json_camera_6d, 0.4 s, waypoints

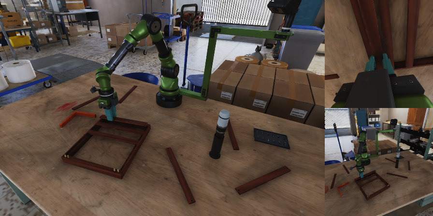R -257 43 891, 3 84 54, -30 52 -80, 24. Camera 586, 1 -84 -54
{"arm": {"position": [-0.257, 0.043, 0.891], "rotation": [0.954, 0.140, -0.264, -0.298, 0.519, -0.801], "gripper": 0.024}}

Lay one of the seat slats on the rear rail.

{"arm": {"position": [-0.257, 0.057, 0.900], "rotation": [0.954, 0.140, -0.264, -0.298, 0.518, -0.802], "gripper": 0.021}}
